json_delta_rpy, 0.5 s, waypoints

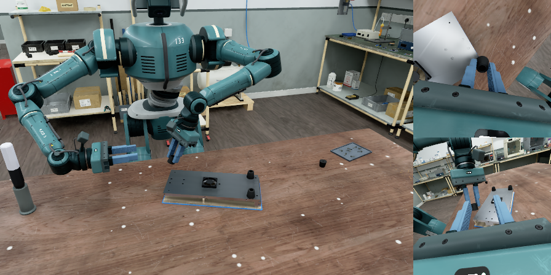R 448 -165 171, 0 100 0, 100 0 0, 44. L 401 -31 105, -3 -37 -93, -89 -41 19, 23. Base. Camera 1296 -184 656, -85 26 -47, 29 96 1

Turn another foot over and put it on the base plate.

{"right": {"position": {"x": -0.3, "y": 0.2, "z": -0.1}, "rotation": {"roll": -0.1, "pitch": -0.2, "yaw": 0.2}}, "left": {"position": {"x": -1.6, "y": 5.4, "z": -18.8}, "rotation": {"roll": 19.8, "pitch": -1.8, "yaw": -17.4}, "grip": 0.01}}
